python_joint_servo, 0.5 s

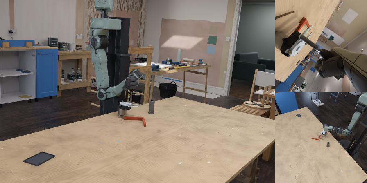R joints -99 5 126 -74 -79 -43, 271 436 213, 98 -17 -7, 17 99 -3, 0, tips 44 75 124, 26 47 79, 7 46 79, -13 43 72. Torso joints 505. Base. Camera 1710 1706 615, -76 -61 -22, -63 77 7
arm.servo_j([-1.720, 0.096, 2.193, -1.292, -1.381, -0.743])
arm.gripper.move(0.000)
arm.move_thumb(0.044, 0.075, 0.124)
arm.move_index(0.026, 0.047, 0.079)
arm.move_middle(0.007, 0.046, 0.079)
arm.move_ring(-0.013, 0.043, 0.072)
torso.move(0.505)
base.move(0.000, 0.000, 0.000)

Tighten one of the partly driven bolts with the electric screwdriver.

arm.servo_j([-1.726, 0.102, 2.196, -1.298, -1.386, -0.764])
arm.move_thumb(0.043, 0.077, 0.122)
arm.move_index(0.027, 0.056, 0.070)
arm.move_middle(0.006, 0.056, 0.074)
arm.move_ring(-0.014, 0.051, 0.065)
